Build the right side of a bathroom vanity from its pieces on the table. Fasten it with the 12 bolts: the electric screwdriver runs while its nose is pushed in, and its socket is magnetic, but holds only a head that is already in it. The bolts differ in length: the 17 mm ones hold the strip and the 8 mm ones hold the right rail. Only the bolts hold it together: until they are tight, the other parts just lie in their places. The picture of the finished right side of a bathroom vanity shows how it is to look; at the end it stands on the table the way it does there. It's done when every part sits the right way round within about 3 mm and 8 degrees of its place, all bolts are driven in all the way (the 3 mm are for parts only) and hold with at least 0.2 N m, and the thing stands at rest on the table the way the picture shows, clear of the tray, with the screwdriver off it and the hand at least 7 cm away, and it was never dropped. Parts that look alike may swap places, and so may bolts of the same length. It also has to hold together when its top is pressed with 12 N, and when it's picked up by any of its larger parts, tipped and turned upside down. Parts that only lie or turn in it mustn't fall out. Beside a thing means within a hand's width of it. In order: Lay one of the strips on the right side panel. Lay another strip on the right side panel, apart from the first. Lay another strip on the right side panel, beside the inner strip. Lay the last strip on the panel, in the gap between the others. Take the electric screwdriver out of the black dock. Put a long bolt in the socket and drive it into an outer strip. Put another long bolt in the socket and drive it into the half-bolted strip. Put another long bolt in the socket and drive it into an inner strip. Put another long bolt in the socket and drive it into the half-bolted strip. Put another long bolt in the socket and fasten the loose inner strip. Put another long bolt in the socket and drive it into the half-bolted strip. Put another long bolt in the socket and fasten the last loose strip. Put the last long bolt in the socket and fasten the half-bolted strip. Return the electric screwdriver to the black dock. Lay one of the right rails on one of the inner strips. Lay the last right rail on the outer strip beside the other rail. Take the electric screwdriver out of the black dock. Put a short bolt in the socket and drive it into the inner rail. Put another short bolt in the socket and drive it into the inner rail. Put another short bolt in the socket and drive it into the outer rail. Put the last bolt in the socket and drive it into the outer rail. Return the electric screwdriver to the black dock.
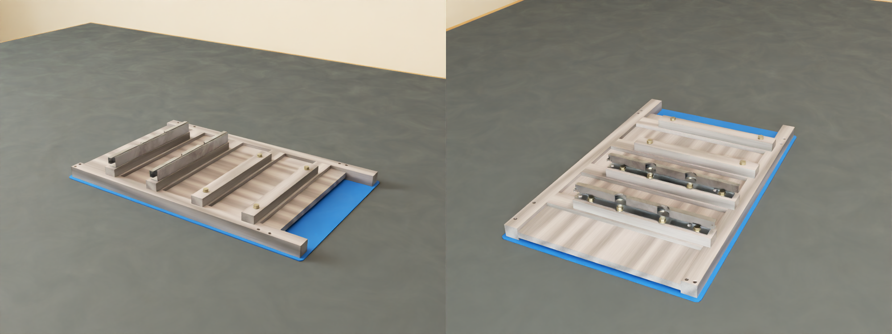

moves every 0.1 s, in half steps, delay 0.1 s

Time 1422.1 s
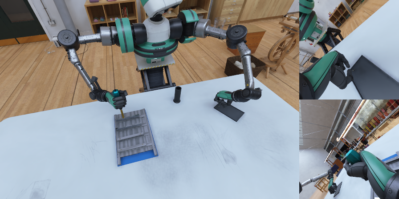C543 R467616386598494516515482403000t536564603i520536571m505534571r491529568l480528567e381571452 L599661406487599503541508409000t517464607i518443607m506457574r490460566l479461560e611577453

L500508500500498500500
R497508500 L500518500500494500500
L501524501501492499500
Rt498510494 L500524500501492499500
L500520500e501520501
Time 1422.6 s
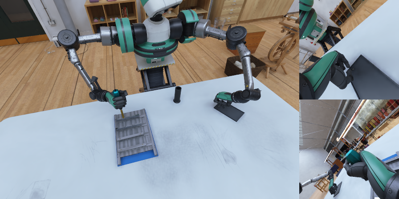C543 R467616386599494516515482403000t536564603i520536571m505535571r491529568l480528567e381571452 L599664407487599503544508410000t517464607i518443607m506457574r490460566l479461560e611578453

Rm500510484 L499516499
L500510500
hold
Rl499511481
hold
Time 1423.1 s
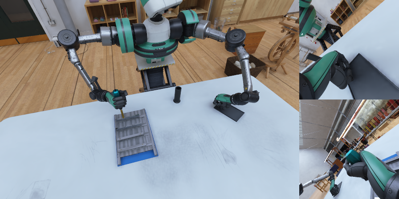C543 R467616386599494516515482403000t536564603i520536571m506535571r491529568l480528567e381570451 L599667407487599503546508411000t517464607i518443607m506457574r490460566l479461560e611581453

hold
hold
L499502499
hold
Rt497510493 L499504499
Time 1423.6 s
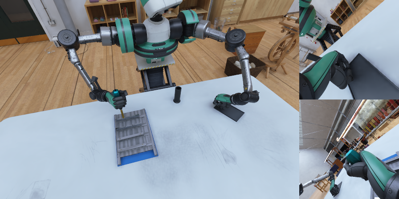C543 R467616386599494516515482403000t536564603i520536571m506535571r491529568l480528567e381570451 L599667407487599503546508411000t517464607i518443607m506457574r490460566l479461560e611581453

Rl498511481
L500504500
L500504500
L500504497
L503506494i500500501
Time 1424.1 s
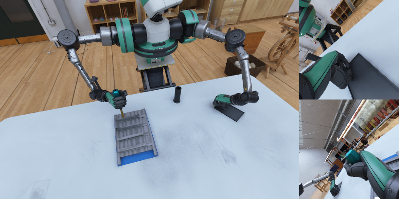C543 R467616386599494516515482403000t536565602i520536571m506535571r491529568l480528567e381570451 L599668407487599503546508411000t517464607i519443607m506457574r490460566l479461560e611582453

L503504491
L503504491
L503504491
R499508499t498509494 L505502491
L504502493t500497500i500505500
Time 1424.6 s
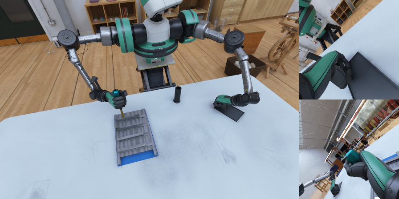C543 R467616386599494516515482403000t536565602i520536571m506535571r491529568l480528567e381571451 L600668405487599503546508411000t517462606i519443608m506457574r490460566l479461560e610583451

L501504496
Lt500496500
Lt500500499i500501499
Lt500499499i500502499m500499498r500500497l500499498
Lm500500497l500500497
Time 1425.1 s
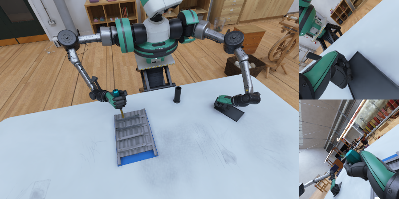C543 R467616386599494516515482403000t536565602i520536571m506535571r491529568l480528567e381571451 L600668405487599503546508411000t517462606i519445608m506457574r490460566l479461559e609583451

Lm500500497r500500497
Rt498509495 Lm500500497r500500497l500500498
Rl499511481 Lr500499498
Lr500499498l500499499
Lm500500499l500499499
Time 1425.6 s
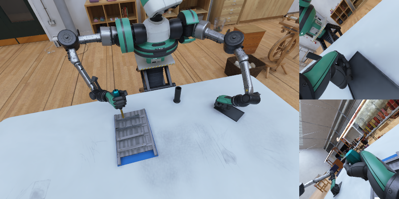C543 R467616386599494516515482403000t536564602i520536571m506535571r491529568l480528567e381571451 L600668405487599503546508411000t517462606i519445608m506456569r490460562l479461556e609583451

Le512548522
Rm499510483
L506502500500498500500
hold
Rl498511481
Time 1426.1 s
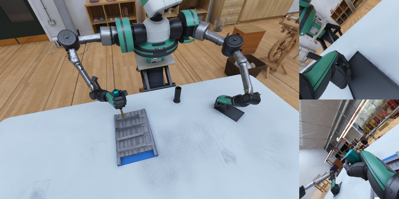C543 R467616386599494516515482403000t536564603i520536571m505535571r491529568l480528567e381571452 L600668405487599503546508411000t517462606i519445608m506456569r490459561l478460555e610589454

hold
Li500501499
Ri501507482 Lt500499500i500501500
Lt500501500i500499500
Lt500502500i500498500
hold
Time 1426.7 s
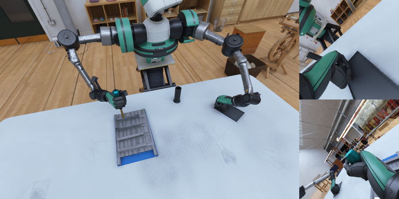C543 R467616386599494516515482403000t536564603i520536571m505535571r491529568l480528567e381571452 L600668405487599503546508411000t517462606i519445608m506456569r490459561l478460555e611589454

hold
hold
Lt500502501
L499496501t500501501
L496480504
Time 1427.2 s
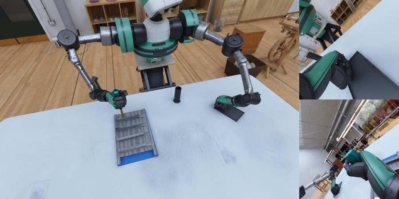C543 R467616386599494516515482403000t536564603i520536571m505535571r491529568l480528567e381571452 L600668405487599503546508411000t517463606i519443607m506456569r490459561l478460555e611589454

Rm500510484 L495464509m500500501r500500501l500500501
Rt497510494 L493456510t500499500m500500502r500500502l500500502
L495464509
Rl499511481 L494480503m500500502r500500502l500500502
Rr498513482 L497494500m500500502r500500502
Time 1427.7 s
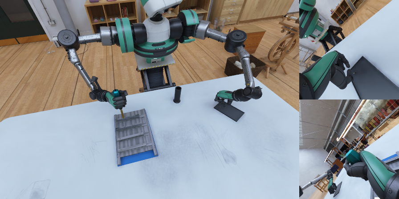C543 R467616386599494516515482403000t536564603i520536571m505535571r491529568l480528567e381571452 L599660407487599502546508411000t517463606i519443608m506457570r490459563l478460557e615585458

Lm500500502r500500502l500500501
Lm500500502r500500502l500500501
Lm500500502r500501502l501501502
Lm500500502
hold
Rl498511481
Rt498510493
hold
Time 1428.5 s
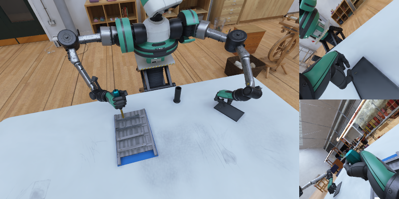C543 R467616386599494516515482403000t536564603i520536571m505535571r491529568l480528567e381571452 L599660407487599503546508411000t517463606i519443608m506457574r490460566l479461560e615584458

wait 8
Rt497509494
hold
hold
hold
Rt498509495l499511481
hold
hold
hold
hold
hold
hold
Rl498511481
hold
hold
hold
hold
hold
hold
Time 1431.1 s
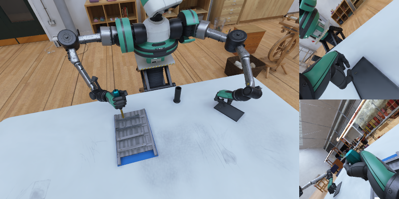C543 R467616386599494516515482403000t536564603i520536571m505535571r491529568l480528567e381571452 L599660407487599503546508411000t517463606i519443608m506457574r490460566l479461560e615584458

hold
hold
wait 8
Rl499511481
hold
hold
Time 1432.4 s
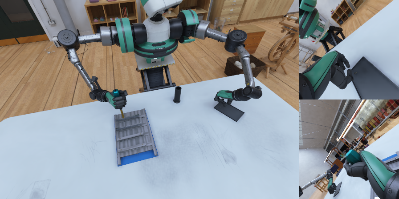C543 R467616386599494516515482403000t536564603i520536571m505535571r491529568l480528567e381571452 L599660407487599503546508411000t517463606i519443608m506457574r490460566l479461560e615584458

hold
hold
hold
hold
hold
Rl498511481
hold
hold
hold
Rr499513481
hold
Rm500509483
hold
hold
hold
hold
Rr498513481
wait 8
Rt497510494
Rm499510484
Rl499511481
hold
Rr498513482
hold
hold
R496504499 L499500499499506501500
R494500497 L500498497499514501500
R494494497 L500498497500524500500
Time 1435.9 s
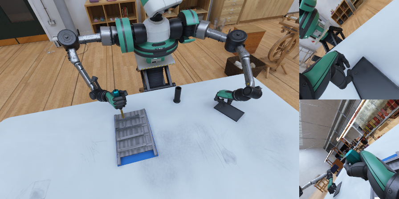C543 R467616386599494516515482403000t536564603i520536571m505535571r491529568l480528567e381570451 L599660407487599502544508411000t517463606i519443608m506457574r490460566l479461560e615584458

R493490499 L500498497500532500500
R494484497l498511482 L500498497500536500500
R496478499 L501496499500536500500
R499476501 L500496500499536499500
R501482501m500510483 L500496500499538499500
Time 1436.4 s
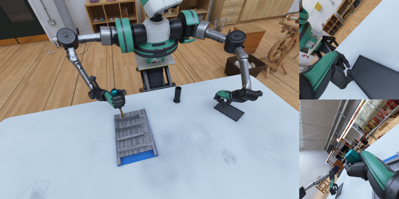C543 R465613385598491516514483403000t536564603i520536571m505535571r491529568l479528567e382567451 L599659406487599506519508402000t517463606i519443608m506457574r490460566l479461560e612584454

R501486501t498510493 L499498499500538500500
R500486500 L499498499500538500500
R501484501l499511481e500490506 L500498500500538500500
R503480503 L500496500500538500500
R503482503 L500496500500536500500
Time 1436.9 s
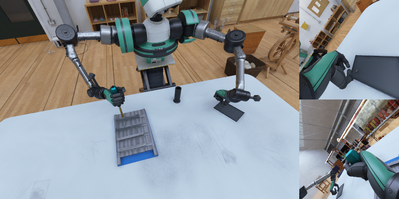C543 R466609385598492516514482403000t536565602i520536571m505535571r491529568l479528567e382564452 L599659406490599509484507401000t517463606i519443608m506457574r490460566l479461560e610582452

R499486501501500501500 L500498500500536500500
R500488500 L500500500500538500500e498486496
R501488501 L499498499500538500500
L499498499499538501500
Rt498509494m501510484 L501496499499536501500
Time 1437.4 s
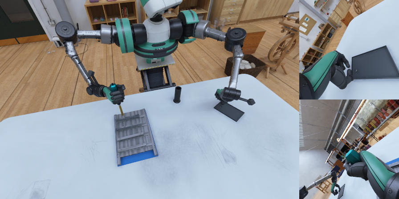C543 R466606386598492516514483403000t536565602i520536571m505535571r491529568l479528567e383560452 L599658406493599512455507411000t517463606i519443608m506457574r490460566l479461560e610579451

Rl498510481 L503498500500536500500
L501498499500538500500
L499496499500538500500
L497496500499536499500
Rr499513481 L499496501499536499500
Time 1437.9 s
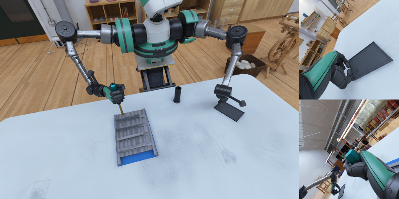C543 R466605386598492516514483403000t536565602i520536571m506535571r491529568l479528567e383560452 L599658405497599514426507433000t517463606i519443608m506457574r490460566l479461560e611577452

Rm500510484 L499496501499538501500
R500498500i502507483l499511480 L500498500499538501500
L500498500500538500500
L500496500500536500500
L500496500500536500500
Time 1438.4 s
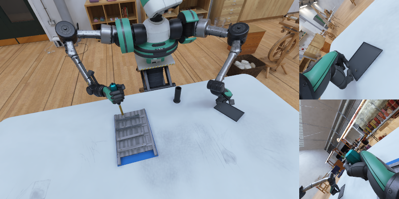C543 R466605386598492516514482403000t536565602i520536571m506535571r491529568l480528567e383560452 L599657405501599513408506462000t517463606i519443608m506457574r490460566l479461560e613574455

Rm499510484 L500498500500538500500
L500498500499538501500e510482515
L499496501499536501500
L500496500500536500500
Ri501507483 L501496501500538500500
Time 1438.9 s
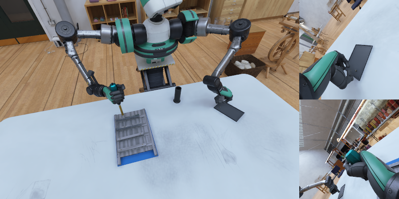C543 R466605385598492516514483403000t536565602i520536571m505535571r491529568l480528567e383560452 L599656405505599512400505495000t517463606i519443608m506457574r490460566l479461560e616570459

L500498500499538501500
L500498500499536501500
L500496500500536500500e520510532
L501496501500538500500
L501498501499538501500
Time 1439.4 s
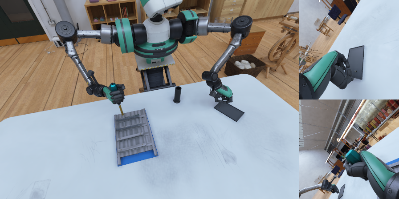C543 R466605385598492516514483403000t536565602i520536571m505535571r491529568l480528567e382560452 L599656405508599510404505528000t517463606i519443608m506457574r490460566l479461560e620569465

L499500501499538501500e518508536
L500498500499536501500e521516542
L501496501497536500500
Rm500510483 L501496501497538500500
Rr498513482 L500494500500538500500
